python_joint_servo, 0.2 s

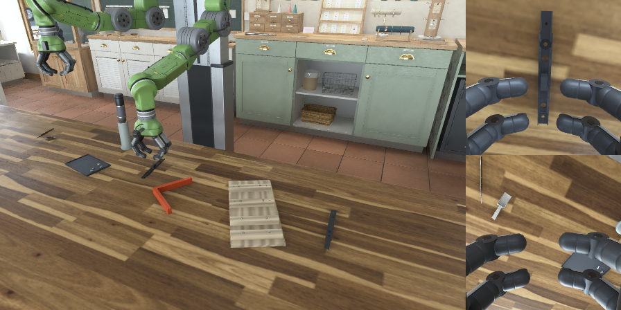R joints 14 -17 97 30 56 -142 -74, 492 -302 280, 0 0 -100, -42 91 0, 26, tips 18 -21 130, 18 21 131, -18 21 131, -18 -21 130. L joints -4 7 56 14 27 -92 130, 553 166 47, -1 0 -100, 16 -99 0, 26, tips 19 21 130, 18 -21 131, -18 -21 130, -18 20 130. Torso joints 791. Base. Camera 1373 886 589, -80 -39 -46, -43 90 -1
right.servo_j([0.250, -0.289, 1.687, 0.523, 0.973, -2.479, -1.287])
right.gripper.move(0.026)
right.move_thumb(0.018, -0.021, 0.130)
right.move_index(0.018, 0.021, 0.131)
right.move_middle(-0.018, 0.021, 0.131)
right.move_ring(-0.018, -0.021, 0.130)
left.servo_j([-0.066, 0.114, 0.981, 0.245, 0.479, -1.607, 2.277])
left.gripper.move(0.026)
left.move_thumb(0.019, 0.021, 0.130)
left.move_index(0.018, -0.021, 0.131)
left.move_middle(-0.018, -0.021, 0.130)
left.move_ring(-0.018, 0.020, 0.130)
torso.move(0.791)
base.move(0.000, 0.000, 0.000)

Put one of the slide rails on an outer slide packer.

right.servo_j([0.250, -0.290, 1.688, 0.522, 0.974, -2.480, -1.287])
right.move_ring(-0.018, -0.021, 0.131)
left.servo_j([-0.068, 0.109, 0.973, 0.252, 0.471, -1.589, 2.266])
left.move_index(0.018, -0.021, 0.130)
left.move_ring(-0.018, 0.021, 0.130)
